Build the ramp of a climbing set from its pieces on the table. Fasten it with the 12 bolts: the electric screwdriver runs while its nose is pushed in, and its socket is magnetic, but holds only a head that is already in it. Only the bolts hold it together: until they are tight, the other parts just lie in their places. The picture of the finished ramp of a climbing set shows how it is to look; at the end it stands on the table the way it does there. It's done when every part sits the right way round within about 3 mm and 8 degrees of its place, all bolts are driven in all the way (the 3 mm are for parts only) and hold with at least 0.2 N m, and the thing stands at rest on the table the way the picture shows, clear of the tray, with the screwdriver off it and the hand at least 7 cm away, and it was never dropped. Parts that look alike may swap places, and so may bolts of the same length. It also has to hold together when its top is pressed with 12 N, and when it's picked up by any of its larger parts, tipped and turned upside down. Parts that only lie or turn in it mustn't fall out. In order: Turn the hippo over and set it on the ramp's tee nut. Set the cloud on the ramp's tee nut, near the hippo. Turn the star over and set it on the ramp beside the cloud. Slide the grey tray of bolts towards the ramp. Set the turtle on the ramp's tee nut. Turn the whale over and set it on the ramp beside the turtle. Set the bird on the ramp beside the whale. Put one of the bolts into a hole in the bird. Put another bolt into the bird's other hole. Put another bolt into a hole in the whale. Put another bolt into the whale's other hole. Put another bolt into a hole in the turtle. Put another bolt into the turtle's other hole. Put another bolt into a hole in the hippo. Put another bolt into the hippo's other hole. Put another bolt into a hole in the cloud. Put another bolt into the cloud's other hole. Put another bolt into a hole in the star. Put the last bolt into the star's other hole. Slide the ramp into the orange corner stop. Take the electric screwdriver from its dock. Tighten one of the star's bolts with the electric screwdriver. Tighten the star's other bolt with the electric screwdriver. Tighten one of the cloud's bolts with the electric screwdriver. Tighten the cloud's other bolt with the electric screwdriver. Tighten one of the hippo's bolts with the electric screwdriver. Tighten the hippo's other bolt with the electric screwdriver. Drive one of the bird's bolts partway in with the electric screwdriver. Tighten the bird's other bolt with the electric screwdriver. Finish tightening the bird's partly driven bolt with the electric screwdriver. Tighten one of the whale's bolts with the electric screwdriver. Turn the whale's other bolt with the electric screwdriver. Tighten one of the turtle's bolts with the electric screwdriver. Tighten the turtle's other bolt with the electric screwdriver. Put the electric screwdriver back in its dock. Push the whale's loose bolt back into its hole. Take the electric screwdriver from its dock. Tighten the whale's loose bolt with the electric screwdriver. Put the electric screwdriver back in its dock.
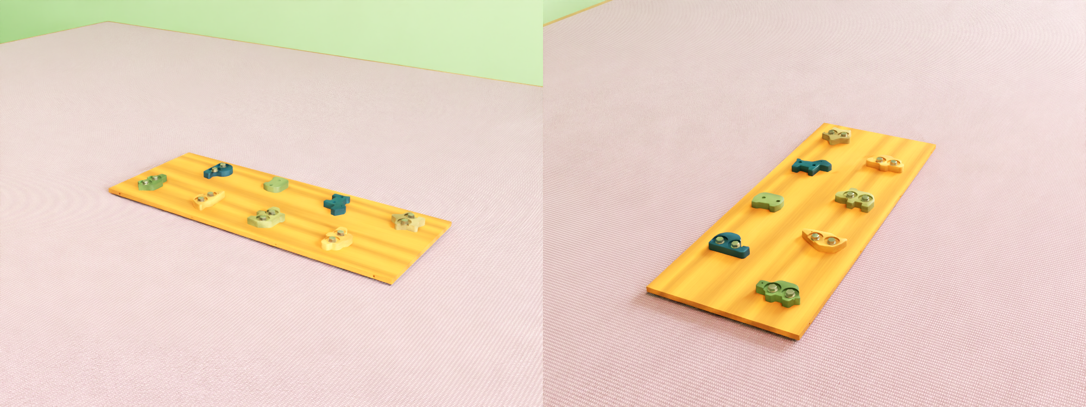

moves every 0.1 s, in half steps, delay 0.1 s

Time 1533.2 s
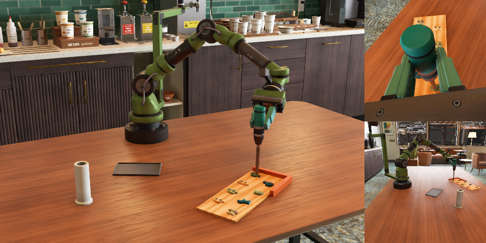C518 R557610580461551423411501545032e523549669

R497510501
hold
hold
R497510501
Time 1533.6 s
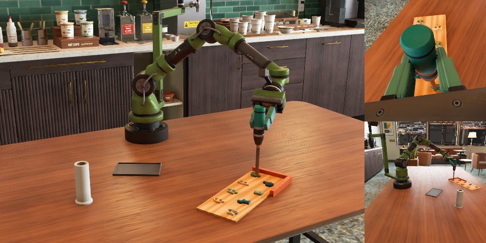C518 R557610580461551423411501545032e523549669

hold
hold
R497510501
hold
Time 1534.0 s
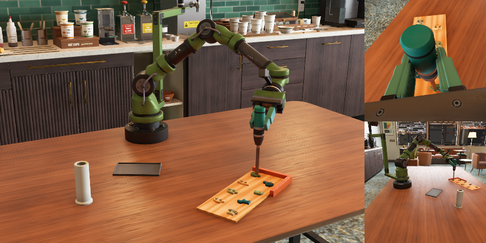C518 R557610580462551423411501545032e523549669

hold
R497510501
hold
hold
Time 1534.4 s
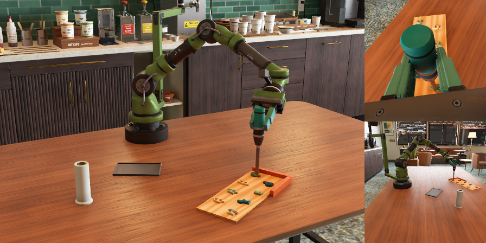C518 R557610580462551423411501545032e523549669

R497510501
hold
hold
R497510501
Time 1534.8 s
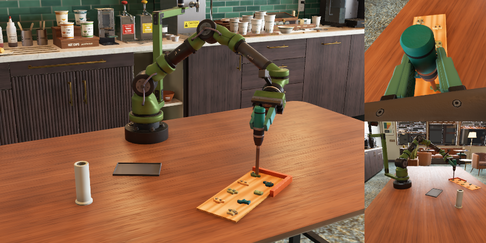C518 R557611580462551423411501545032e523549669

hold
hold
hold
hold
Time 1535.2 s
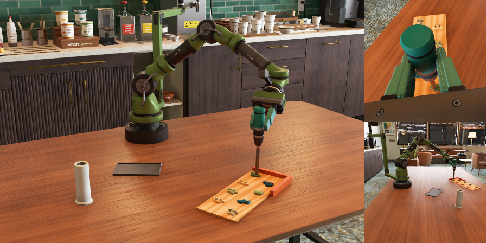C518 R557611580462551423411501545032e523549669

hold
hold
hold
hold
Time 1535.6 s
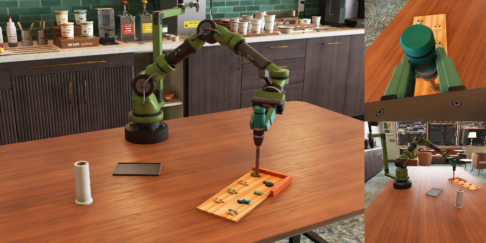C518 R557611580462551423411501545032e523549669

R496510503
hold
hold
hold
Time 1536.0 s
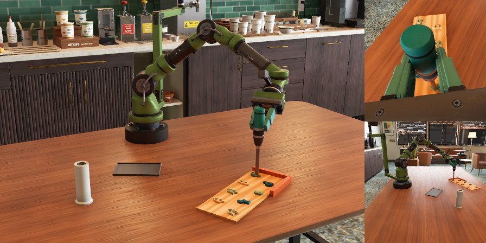C518 R557611580462551423411501545032e523549669

R497510501
hold
hold
hold
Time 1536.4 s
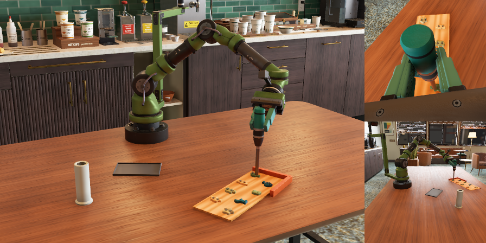C518 R556611580462550422410501545032e523549669

hold
hold
R498512504
hold
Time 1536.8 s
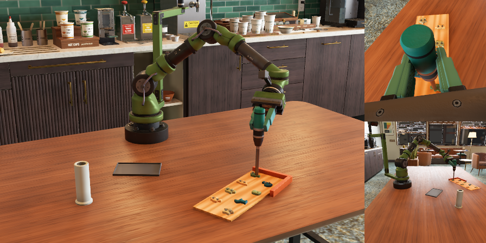C518 R556611580461550423411501545032e523550669

hold
hold
hold
hold
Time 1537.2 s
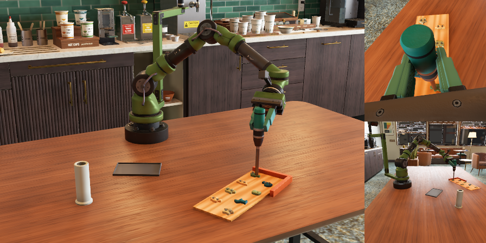C518 R557611580461550423411501545032e523550669

hold
hold
hold
hold
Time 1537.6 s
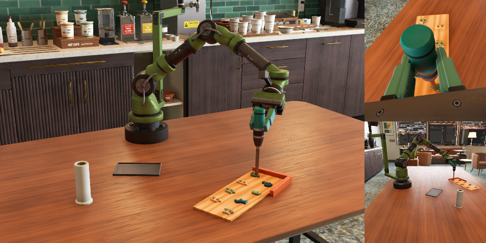C518 R557611580461550423411501545032e523550669

hold
hold
hold
hold
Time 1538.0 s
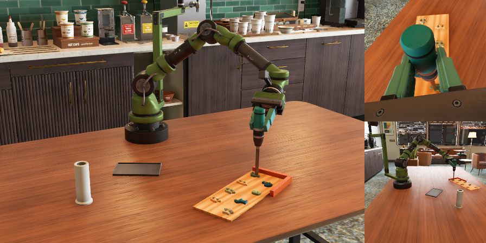C518 R557611580461550423411501545032e523550669

hold
hold
hold
hold
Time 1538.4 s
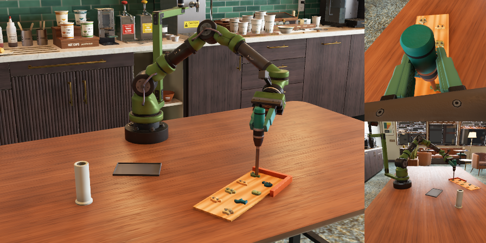C518 R557611580461550423411501545032e523550669

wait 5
R497506501504500500500
R496500496506500496500
R490498488513500493500
R482502478520500487500
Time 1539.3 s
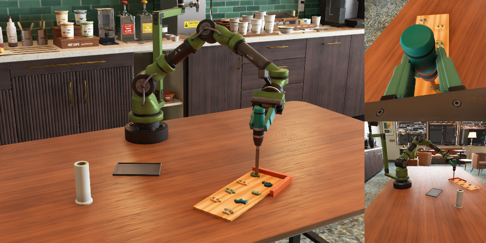C518 R556610579462553424411501545032e521548667

R477508471525500481500
R476510468528500480500
R476514468528500480500
R474516467529500478500
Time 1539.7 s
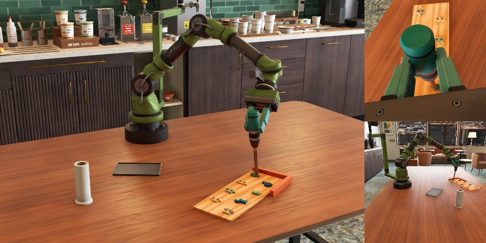C518 R551611573470570435411505546032e513542658

R474516467527500478500
R477520471526500479500
R485512477519500485500
R495502488508500493500
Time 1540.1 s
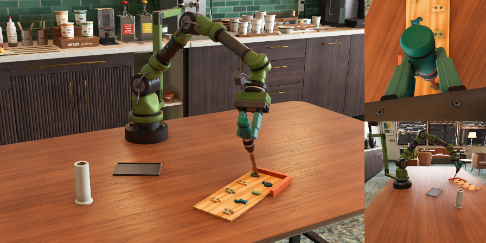C518 R546615566482584449412509547032e507540650

R503488499
R506480505495502502500
R509472513487500507500
R514464525481500515500
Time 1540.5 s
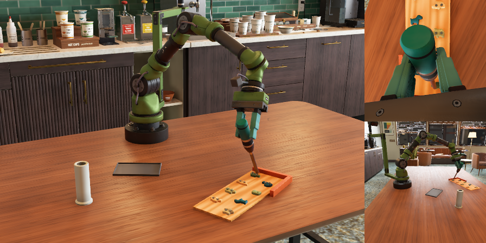C518 R546613565483586451413510547032e506540649

R517464533478500518500
R516476535477500520500
R513486536477500520500
R514492538475500519500
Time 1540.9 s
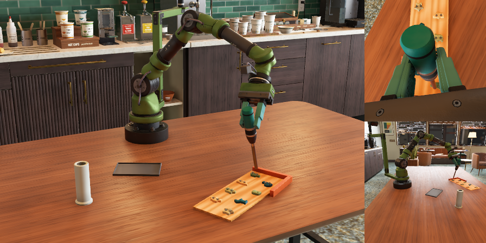C518 R549607573472572437411505546032e512540660

R514494538475500519500
R517496538477500520500
R515496528482500513500
R507498513
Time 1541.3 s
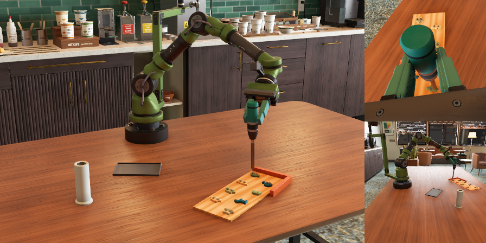C518 R553606581463555425411501545032e518544669

R501502503499500502500
R500504500
hold
R500500500
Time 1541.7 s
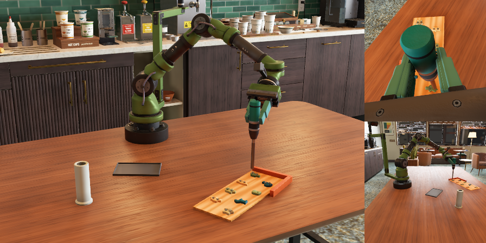C518 R553606582462553424411500545032e518544669

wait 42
R500502500
R503508499
R503512499
R503508499
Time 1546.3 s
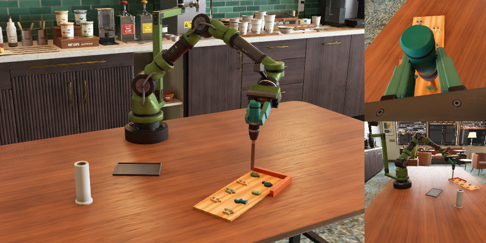C518 R553608581462554425411500545032e519545669

R500506500
R499506502
R499508502
R499510502
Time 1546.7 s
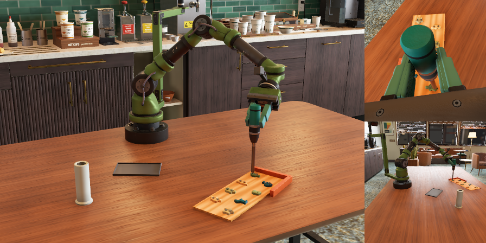C518 R553609581462554424411500545032e519545669

R497512501
hold
R497508501
R497510501
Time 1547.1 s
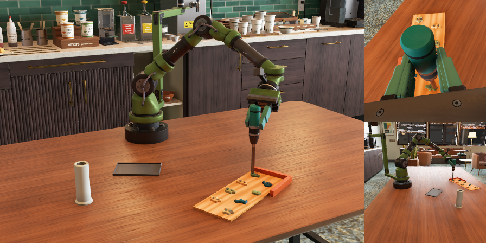C518 R553610582463553424411501545032e519545669

hold
hold
hold
R497510501
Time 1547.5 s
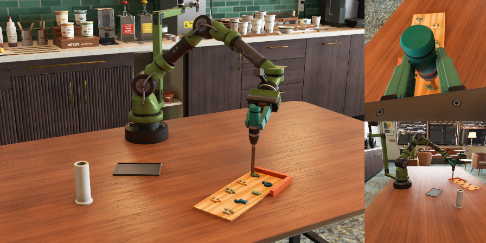C518 R553610582463553424411501545032e519545669

hold
hold
hold
hold
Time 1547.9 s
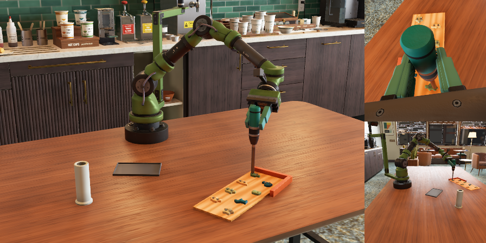C518 R553610582463553424411501545032e519545669

R497510501
hold
hold
hold
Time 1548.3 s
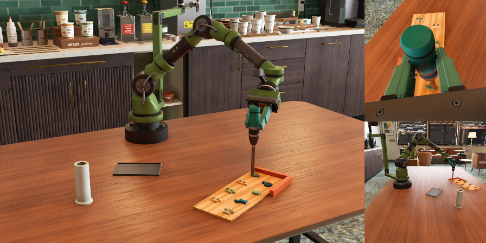C518 R553610582463553424411501545032e519545669

R497510501
hold
hold
hold
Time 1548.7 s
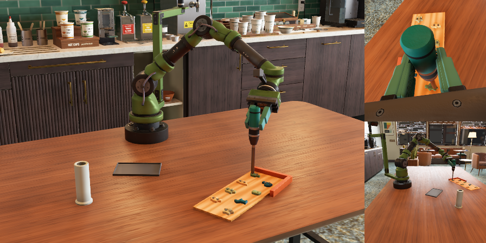C518 R553611582463553424411501545032e520546669

hold
hold
hold
hold
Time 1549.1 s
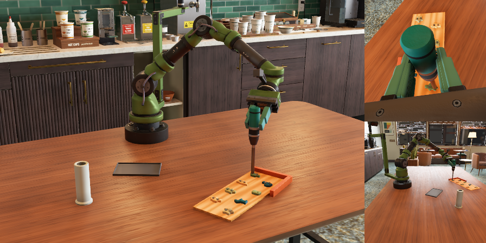C518 R553611582463553424411501545032e520546669

hold
R497510501
hold
hold
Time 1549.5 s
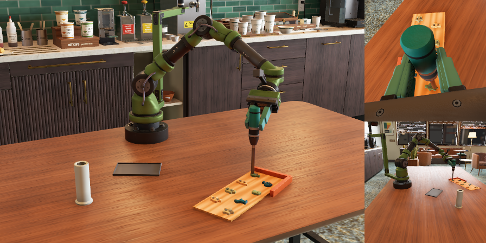C518 R553611582463553424411501545032e520546669

R499510502
hold
R497510501
R497510501
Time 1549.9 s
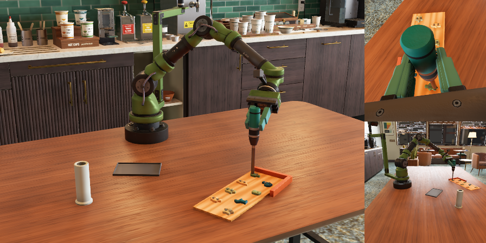C518 R553611582463553424411501545032e520546669

hold
hold
R497510501
hold
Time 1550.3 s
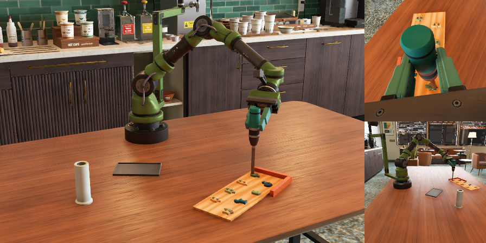C518 R553611582463553424410501544032e520546669

R497512501
hold
hold
R497510501
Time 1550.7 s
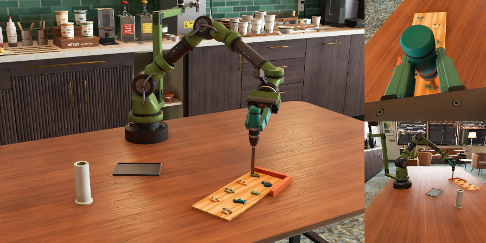C518 R553611582463553424410501545032e520546669

hold
hold
hold
hold
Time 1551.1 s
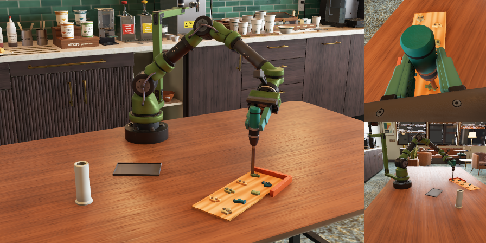C518 R553611582463553424410501545032e520546669

hold
hold
hold
hold
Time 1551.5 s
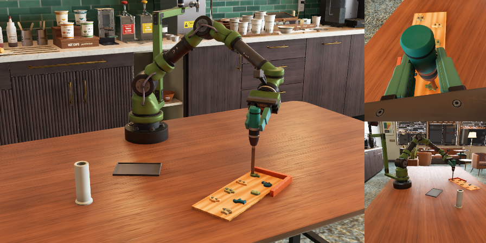C518 R553611582463553424410501545032e520546669

hold
hold
hold
hold
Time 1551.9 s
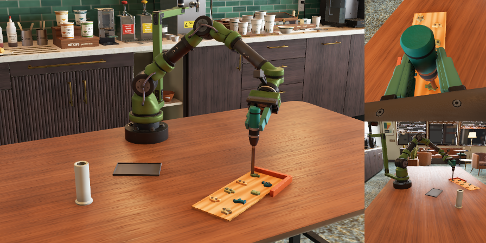C518 R553611582463553424410501545032e520546669

hold
hold
hold
hold
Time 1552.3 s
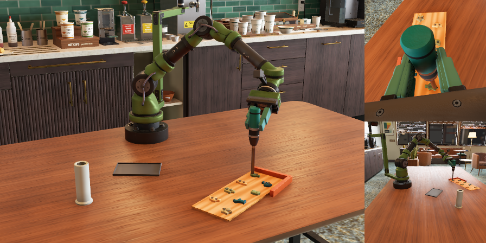C518 R553611582463553424410501545032e520546669

hold
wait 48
R496506498
R496502496504500496500
R487502485512502490500
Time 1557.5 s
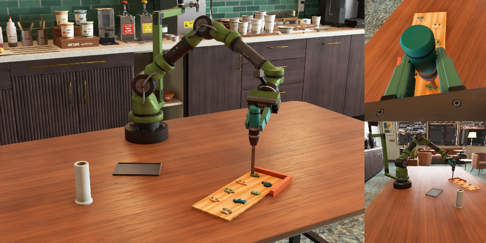C518 R553611581463554424410501545032e520546669

R481506475519502485500
R478510469523500480500
R476512468526500479500
R475516465527500478500
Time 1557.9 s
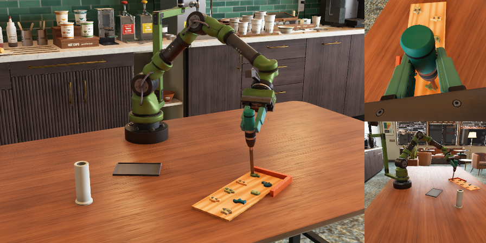C518 R548612575471571436411505546032e512540660

R475520465527500478500
R476520468524500478500
R478522471523500480500
R486514479516500486500
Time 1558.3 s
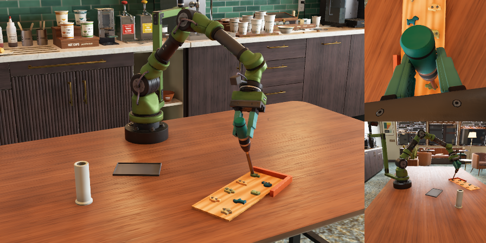C518 R542615567484586452412510547032e504538650

R496502491506500492500
R504490502498500499500
R506480505492502503500
R506480505
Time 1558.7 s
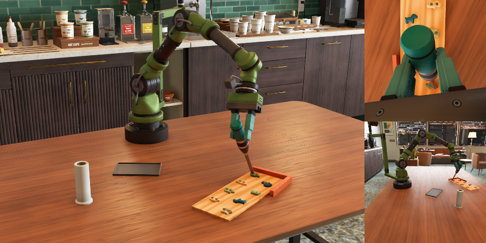C518 R542614567485586452413511547032e503538650

R501484503497500501500
R494482499499500502500
R487476498499502502500
R476470495499506502500
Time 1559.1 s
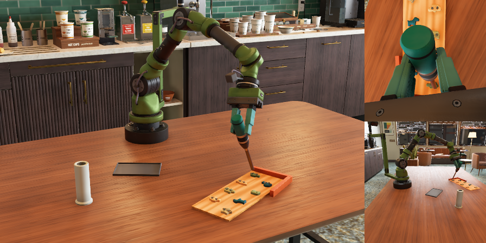C518 R542611567484586451413510548032e503537651

R461464489496508503500
R439460483495512506500
R419460482494514508500
R408464479494518508500
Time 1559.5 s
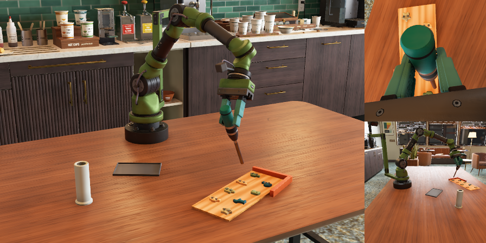C518 R528602564476583450417509555032e497533653

R402468476491520509500
R399470474492520512500
R399470474493520510500
R398470476493520510500
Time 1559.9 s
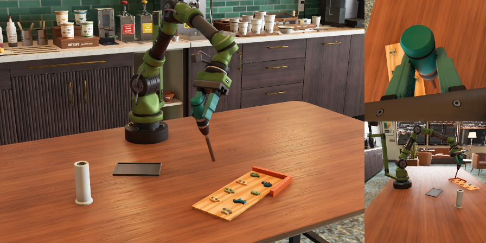C518 R509596559464579450424507565032e493531654

R400470477492520512500
R401472475492520512500
R398474476495520511500
R398474476495520511500
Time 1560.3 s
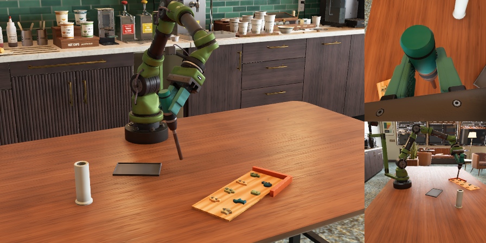C518 R484590553449572453436504576032e489530652

R398472476494520513500
R400474477494520513500
R402476478494520513500
R402476478494520513500
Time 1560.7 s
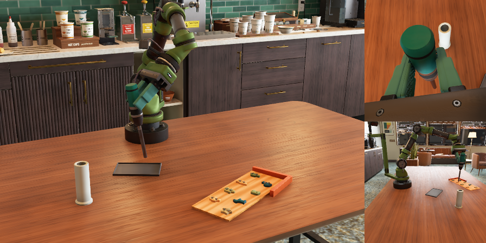C518 R461584548436565459448503585032e488531648

R400476477496520513500
R402480478496520512500
R405484480496518512500
R422488481497516510500
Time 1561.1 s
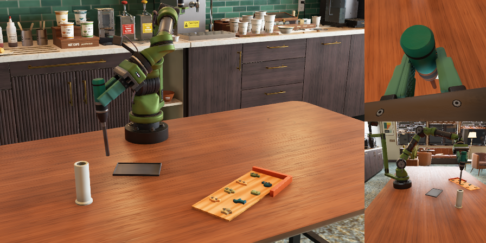C518 R439580544425557468461501592032e486535639

R440492486496512507500
R461496489497508505500
R477498493498504504500
R490500497499502502500
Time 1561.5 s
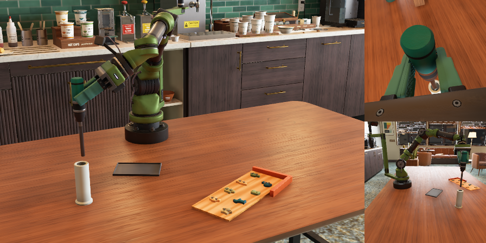C518 R429579541420554473468501595032e485538634

hold
hold
hold
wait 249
R500504500
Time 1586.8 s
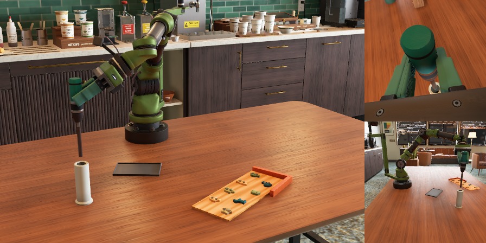C518 R429579541420554473468501595032e485538634

R500514500501500503500
R501520498
R501520498
R500522500
